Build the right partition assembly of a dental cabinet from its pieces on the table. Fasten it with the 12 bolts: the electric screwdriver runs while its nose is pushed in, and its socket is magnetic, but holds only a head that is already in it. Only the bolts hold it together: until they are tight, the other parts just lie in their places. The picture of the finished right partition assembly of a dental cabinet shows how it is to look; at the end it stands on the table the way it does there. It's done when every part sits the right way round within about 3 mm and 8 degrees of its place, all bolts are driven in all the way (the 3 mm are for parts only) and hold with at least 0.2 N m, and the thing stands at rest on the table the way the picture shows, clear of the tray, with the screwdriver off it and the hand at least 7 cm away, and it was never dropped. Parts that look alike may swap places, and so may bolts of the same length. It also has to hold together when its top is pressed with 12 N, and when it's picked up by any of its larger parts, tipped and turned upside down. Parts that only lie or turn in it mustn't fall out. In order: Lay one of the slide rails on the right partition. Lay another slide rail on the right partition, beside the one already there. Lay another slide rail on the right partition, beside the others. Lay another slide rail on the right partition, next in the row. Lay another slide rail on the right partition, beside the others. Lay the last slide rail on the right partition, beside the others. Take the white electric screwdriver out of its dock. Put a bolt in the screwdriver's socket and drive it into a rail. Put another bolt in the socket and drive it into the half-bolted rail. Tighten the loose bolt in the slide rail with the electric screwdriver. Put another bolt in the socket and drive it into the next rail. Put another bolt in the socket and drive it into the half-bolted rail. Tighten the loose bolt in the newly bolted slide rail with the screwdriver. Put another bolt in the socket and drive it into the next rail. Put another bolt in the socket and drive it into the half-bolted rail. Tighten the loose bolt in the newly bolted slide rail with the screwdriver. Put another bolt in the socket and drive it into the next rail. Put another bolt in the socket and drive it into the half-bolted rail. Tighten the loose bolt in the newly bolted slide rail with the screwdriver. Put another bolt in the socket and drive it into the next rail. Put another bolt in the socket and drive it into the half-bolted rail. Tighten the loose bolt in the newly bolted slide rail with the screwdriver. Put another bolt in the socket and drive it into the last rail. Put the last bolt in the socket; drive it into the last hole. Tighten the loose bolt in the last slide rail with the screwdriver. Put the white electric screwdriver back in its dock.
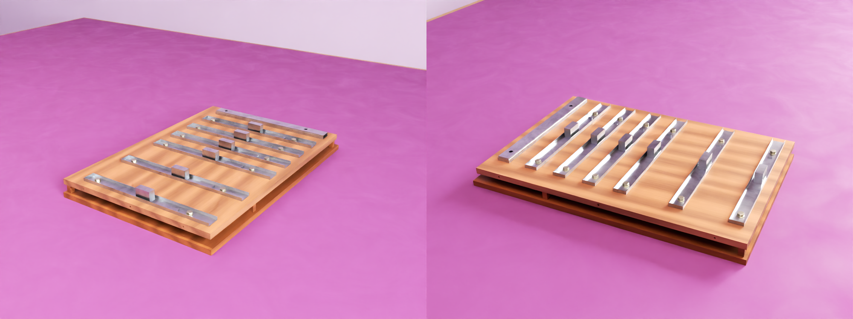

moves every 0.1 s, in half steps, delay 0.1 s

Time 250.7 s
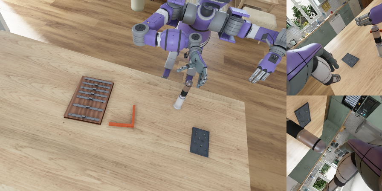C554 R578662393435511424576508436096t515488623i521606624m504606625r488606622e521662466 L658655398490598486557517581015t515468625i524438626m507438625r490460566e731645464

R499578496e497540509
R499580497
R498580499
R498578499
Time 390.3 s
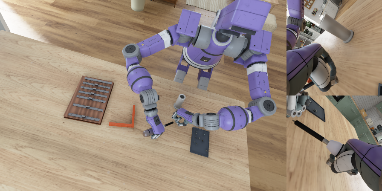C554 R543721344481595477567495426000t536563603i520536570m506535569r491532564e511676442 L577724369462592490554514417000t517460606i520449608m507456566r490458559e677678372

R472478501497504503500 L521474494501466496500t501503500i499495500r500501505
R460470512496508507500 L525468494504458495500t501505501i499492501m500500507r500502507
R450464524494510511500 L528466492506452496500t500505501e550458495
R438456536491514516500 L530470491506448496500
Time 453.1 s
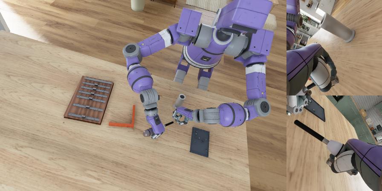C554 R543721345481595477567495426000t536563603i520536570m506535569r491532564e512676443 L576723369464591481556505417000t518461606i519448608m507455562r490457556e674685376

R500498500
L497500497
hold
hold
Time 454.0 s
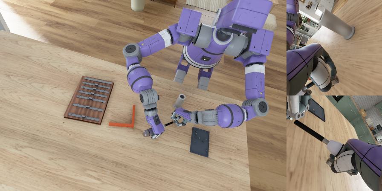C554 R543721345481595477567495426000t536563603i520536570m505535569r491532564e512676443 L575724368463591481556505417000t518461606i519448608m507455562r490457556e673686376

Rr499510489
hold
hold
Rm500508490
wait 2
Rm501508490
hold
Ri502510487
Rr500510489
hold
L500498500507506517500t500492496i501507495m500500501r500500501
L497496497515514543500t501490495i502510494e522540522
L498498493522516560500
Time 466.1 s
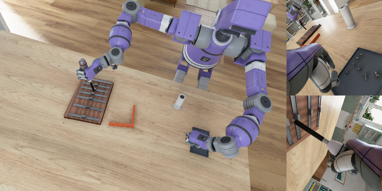C554 R438684411406524525476508403000t536563603i520536570m505535569r491532564e505646492 L595722339496600503576506435001t517465607i518441608m506457574r490460566e664671371

R444508530508520520500
R464506520506514513500r499509489
R484504511504508508500
R494502504
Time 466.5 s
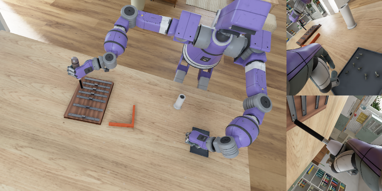C554 R429685417408511537464509407000t536563603i520536570m505535569r491532564e504650489 L595722339496600503576506435001t517465607i518441608m506457574r490460566e664671371

Ri502510487
Rm500508490
R502498501499500497500
hold
hold
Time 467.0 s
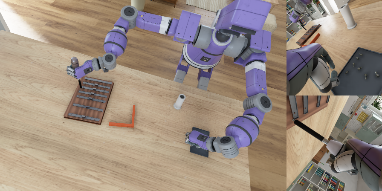C554 R429685417408512537464509407000t536563603i520536570m505535569r491532564e504650489 L595722339496600504576506435001t517465607i518441608m506457574r490460566e664671371

hold
hold
Rm501508490
R501498498
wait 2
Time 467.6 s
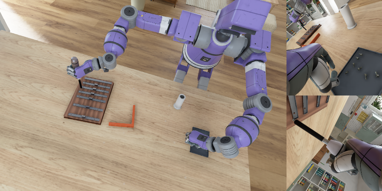C554 R429685416408512536464509407000t536563603i520536570m506535569r491532564e504650488 L595722339496600504576506435001t517465607i518441608m506457574r490460566e664671371

hold
hold
Rm500508490
hold
hold
Rm499508490
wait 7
Ri501510488
hold
Rm500508490
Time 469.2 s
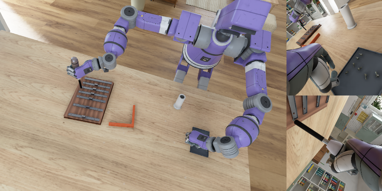C554 R429685416408512537464509407000t536563603i520536570m505535569r491532564e504650488 L595722339496600504576506435001t517465607i518441608m506457574r490460566e664671371

hold
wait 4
R503502505
R504504512m501508490
R507504517
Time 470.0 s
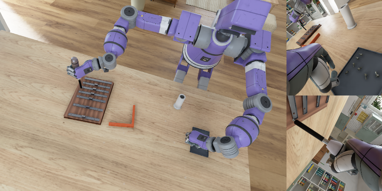C554 R430686418408512536464510407000t536563603i520536570m505535569r491532564e504649489 L595722339496600504576506435001t517465607i518441608m506457574r490460566e664671371

R506504519
R504504518
R503506511
R503504505
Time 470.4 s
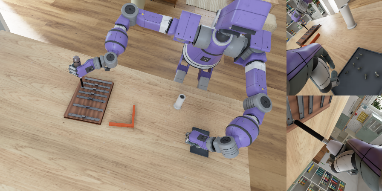C554 R431687421408512536465509407000t536563603i520536570m506535569r491532564e504647491 L595722339496600504576506435001t517465607i518441608m506457574r490460566e664671371

hold
R499498502m500508490
hold
R500498500
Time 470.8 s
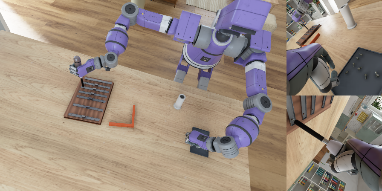C554 R431687421408512536464509407000t536563603i520536570m506535569r491532564e504647491 L595722339496600504576506435001t517465607i518441608m506457574r490460566e664671371

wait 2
Rm499508490
R500500500
R500502500
R500504500
R500504500
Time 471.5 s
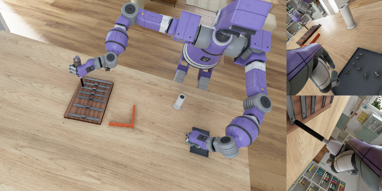C554 R431688421408512536464509407000t536563603i520536570m505535569r491532564e504647491 L595722339496600504576506435001t517465607i518441608m506457574r490460566e664671371

hold
R501502498
R501502498
R501502498
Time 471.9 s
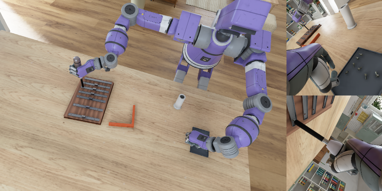C554 R431689421408512536464509407000t536563603i520536570m505535569r491532564e504648491 L595722339496600503576506435001t517465607i518441608m506457574r490460566e664671371

Rm500509490
R500502500
Ri502510487
R500502500
R500498500m501508490
hold
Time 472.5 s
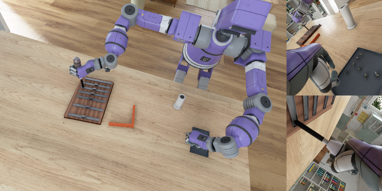C554 R431689421408512537464510407000t536563603i520536570m505535569r491532564e504648491 L595722339496600503576506435001t517465607i518441608m506457574r490460566e664671371

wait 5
Rm500508490
R500500500
R500502500
R499504502
R499506502m499509490
R499508502
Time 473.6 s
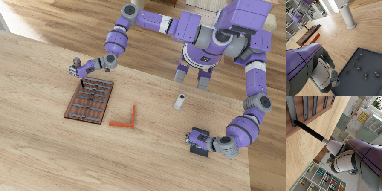C554 R430689421408512536465509407000t536563603i520536569m506535569r491532564e504648491 L595722339496600503576506435001t517465607i518441608m506457574r490460566e664671371

R499510502i501510488
R500510500
hold
hold
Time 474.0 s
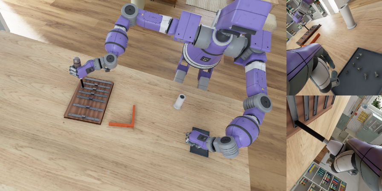C554 R430690421408513536464509407000t536563603i520536570m505535569r491532564e504648490 L595722339496600503576506435001t517465607i518441608m506457574r490460566e664671371

hold
hold
Rm501508490
hold
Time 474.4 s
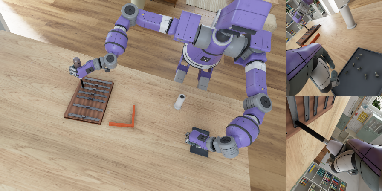C554 R430690421408513536464509407000t536563603i520536570m505535569r491532564e504648490 L595722339496600503576506435001t517465607i518441608m506457574r490460566e664671371

R498508499i502510488
hold
hold
hold
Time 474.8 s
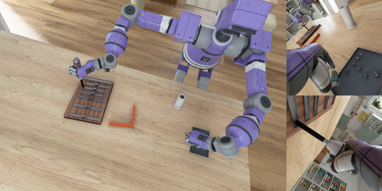C554 R430690421408513536465509407000t536563603i520536570m506535569r491532564e504648490 L595722339496600503576506435001t517465607i518441608m506457574r490460566e664671371

hold
hold
R500508500
hold
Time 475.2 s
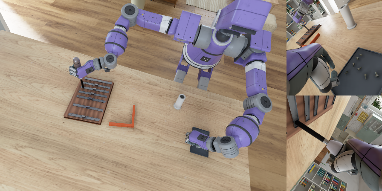C554 R430690421408513536465509407000t536563603i520536570m506535569r491532564e504648490 L595722339496600503576506435001t517465607i518441608m506457574r490460566e664671371

hold
hold
R500508500
hold
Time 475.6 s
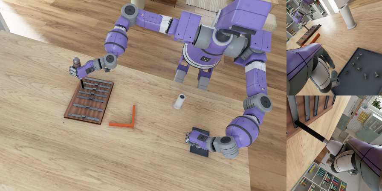C554 R430690421408513536465509407000t536563603i520536570m506535569r491532564e504648490 L595722339496600503576506435001t517465607i518441608m506457574r490460566e664671371

hold
hold
Rm500508490
hold
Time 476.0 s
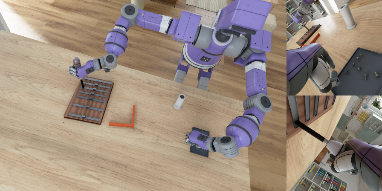C554 R430691421408513536465509407000t536563603i520536570m506535569r491532564e504648490 L595722339496600503576506435001t517465607i518441608m506457574r490460566e664671371

hold
hold
hold
hold
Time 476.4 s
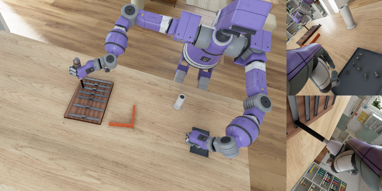C554 R430691421408513536465509407000t536563603i520536570m506535569r491532564e504648490 L595722339496600503576506435001t517465607i518441608m506457574r490460566e664671371

hold
hold
Rm500508490r499509488
hold
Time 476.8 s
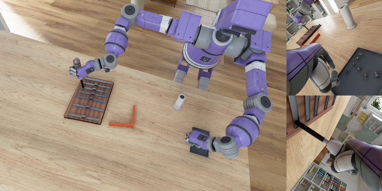C554 R430691421408513536465509407000t536564602i520537570m505536569r491532564e504648490 L595722339496600503576506435001t517465607i518441608m506457574r490460566e664671371

hold
Ri501509487
Rm500508489
R501504498502496501500r499510490
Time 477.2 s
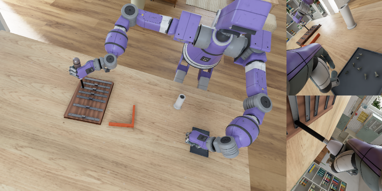C554 R430691421408513536465509407000t536564602i520537570m505536569r491532563e504648490 L595722339496600503576506435001t517465607i518441608m506457574r490460566e664671371

R501504498502494501500
R499504496502492501500
R499502496
hold
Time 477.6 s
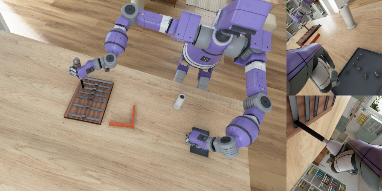C554 R430690420406513532469509406000t536564602i520537570m505536569r491532564e504647491 L595722339496600503576506435001t517465607i518441608m506457574r490460566e664671371

R500504500500498500500
R503500499i502509486m500507489
R503494497
R501486496
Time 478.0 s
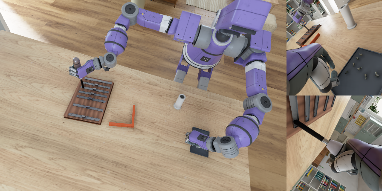C554 R430690420406513532469510405000t536564602i520536570m505536569r491531564e504647491 L595722339496600504576506435001t517465607i518441608m506457574r490460566e664671371

R501482498
R502486501r500510491
R500494500
hold
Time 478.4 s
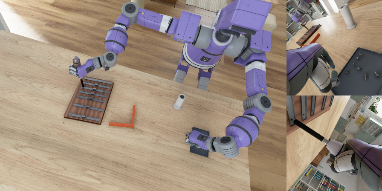C554 R430688420406512531470509405000t536564602i520536570m505536569r491532564e505646492 L595722339496600503576506435001t517465607i518441608m506457574r490460566e664671371

R500498500
Rr499510491
hold
hold
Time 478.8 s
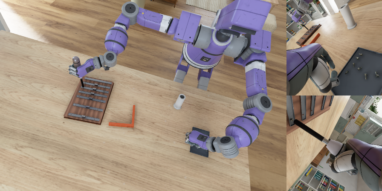C554 R430688420406512532470509405000t536563602i520536570m505535569r491532565e505646492 L595722339496600504576506435001t517465607i518441608m506457574r490460566e664671371

hold
hold
hold
Rr499509489
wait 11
Ri501510487r499509489
hold
hold
hold
hold
hold
hold
Rm501508489
hold
Rr499509488
hold
R502496501m500508489
R506492500
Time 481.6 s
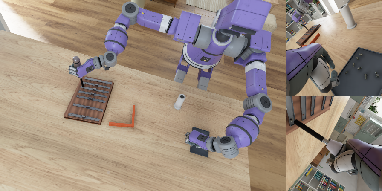C554 R430688420406512531470509405000t536563602i520536569m506535569r491532564e505646492 L595722339496600504576506435001t517465607i518441608m506457574r490460566e664671371

R516484495
R532474487500498500500
R548472482500496500500
R565476475500494500500
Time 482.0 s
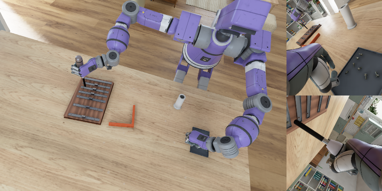C554 R436683417405512530471509405000t536563602i520536569m506535569r491532564e505644493 L595722339496600504576506435001t517465607i518441608m506457574r490460566e664671371

R577486471500494500500
R581496470500494500500
R572508473500496500500m500508490
R557518475501496498500
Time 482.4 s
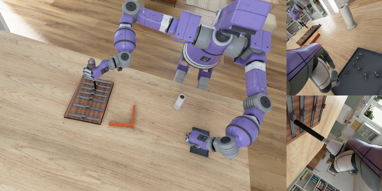C554 R453682411404511526475509404000t536563602i520536569m506535569r491532564e505646492 L595722339496600504576506435001t517465607i518441608m506457574r490460566e664671371

R542520480501496498500r499510489
R524516491
R511512497
hold
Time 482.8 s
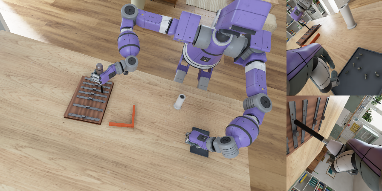C554 R459686409404511524477510403000t536563602i520536569m506535569r491532564e504649489 L595722339496600504576506435001t517465607i518441608m506457574r490460566e664671371

hold
hold
Ri502510487
hold
hold
Rm499508490
hold
hold
hold
Rm500508490
hold
hold
hold
hold
hold
Rr500510490
hold
hold
hold
Rm500508490
Rr499509489
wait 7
Rm501508490
Ri501510488
R501500503
R503502509
